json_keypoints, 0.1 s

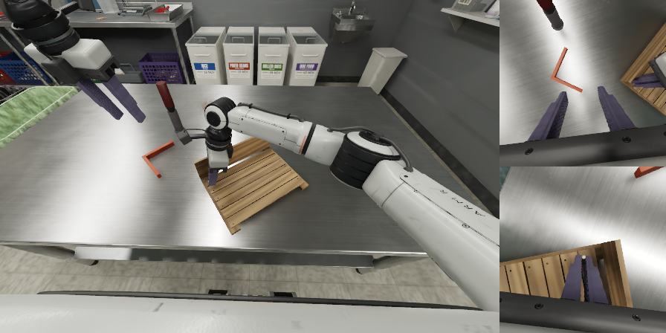R 466 141 33, -7 25 -97, 96 27 0, 6. L 514 329 255, 20 -4 -98, -17 -98 1, 56. Base. Head 2 51. Camera 146 2 506, 63 2 -78, 3 -100 0
{"right": {"points": [474.5, 111.6, 149.5, 453.5, 137.6, 33.5, 478.4, 144.5, 33.4]}, "left": {"points": [489.7, 334.4, 372.3, 507.3, 291.8, 255.2, 520.6, 366.7, 254.7]}, "base": [0.0, 0.0, 0.000], "head": [0.029, 0.888]}

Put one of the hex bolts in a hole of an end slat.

{"right": {"points": [474.1, 111.5, 149.0, 445.8, 135.6, 33.1, 485.2, 146.5, 32.9]}, "left": {"points": [489.7, 334.3, 372.5, 507.3, 291.7, 255.3, 520.6, 366.7, 254.8]}, "head": [0.028, 0.888]}
